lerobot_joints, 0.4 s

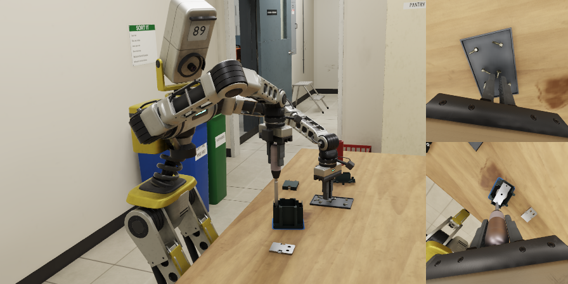R joints 119 2 -111 98 -62 69 25, 353 55 225, 0 0 -100, 87 -49 0, 35. L joints 72 50 -93 84 -101 73 13, 477 291 27, 0 0 -100, -40 -92 0, 11. Torso joints 399. Base. Camera 789 -1313 667, -42 87 -25, 90 42 -6
{"right_j1.pos": 118.8, "right_j2.pos": 2.2, "right_j3.pos": -110.9, "right_j4.pos": 98.5, "right_j5.pos": -62.0, "right_j6.pos": 68.6, "right_j7.pos": 24.9, "right_grip.pos": 32, "left_j1.pos": 71.7, "left_j2.pos": 49.9, "left_j3.pos": -92.6, "left_j4.pos": 84.5, "left_j5.pos": -100.6, "left_j6.pos": 72.8, "left_j7.pos": 12.7, "left_grip.pos": 10, "t1.pos": 398.6, "forward.pos": 0.0, "left.pos": 0.0, "turn_left.pos": 0.0}

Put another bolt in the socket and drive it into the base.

{"right_j1.pos": 118.6, "right_j2.pos": 2.4, "right_j3.pos": -111.1, "right_j4.pos": 98.8, "right_j5.pos": -62.4, "right_j6.pos": 68.2, "right_j7.pos": 25.2, "right_grip.pos": 20, "left_j1.pos": 70.5, "left_j2.pos": 49.1, "left_j3.pos": -92.9, "left_j4.pos": 83.1, "left_j5.pos": -101.2, "left_j6.pos": 71.4, "left_j7.pos": 12.4, "left_grip.pos": 10, "t1.pos": 398.7, "forward.pos": 0.0, "left.pos": 0.0, "turn_left.pos": 0.0}
